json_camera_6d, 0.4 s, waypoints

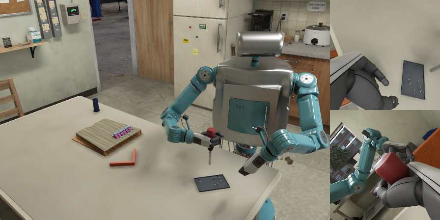R 264 121 1289, 95 -14 29, 32 46 -83, 0, tips 34 65 102, 20 39 66, 6 39 65. L 330 233 1170, -6 30 95, 67 -70 26, 14, tips 15 -26 124, 15 -68 125, 7 -44 74. Base. Camera 899, -3 -90 -43
{"right": {"position": [0.264, 0.121, 1.289], "rotation": [0.016, -0.879, -0.476, 0.319, 0.455, -0.831], "gripper": 0.000, "thumb": [0.034, 0.065, 0.102], "index": [0.020, 0.039, 0.066], "middle": [0.006, 0.039, 0.065]}, "left": {"position": [0.330, 0.233, 1.170], "rotation": [-0.742, -0.651, 0.160, 0.668, -0.698, 0.257], "gripper": 0.014, "thumb": [0.015, -0.026, 0.124], "index": [0.015, -0.068, 0.125], "middle": [0.007, -0.044, 0.074]}, "base": [0.000, 0.000, 0.000]}

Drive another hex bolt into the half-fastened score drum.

{"right": {"position": [0.262, 0.121, 1.290], "rotation": [0.020, -0.881, -0.473, 0.317, 0.454, -0.832], "gripper": 0.000, "thumb": [0.034, 0.067, 0.100], "index": [0.022, 0.047, 0.057], "middle": [0.006, 0.047, 0.057]}, "left": {"position": [0.328, 0.233, 1.171], "rotation": [-0.743, -0.650, 0.162, 0.668, -0.699, 0.256], "gripper": 0.014, "thumb": [0.015, -0.027, 0.124], "index": [0.015, -0.068, 0.125], "middle": [0.006, -0.044, 0.074]}, "base": [0.006, 0.031, 0.035]}
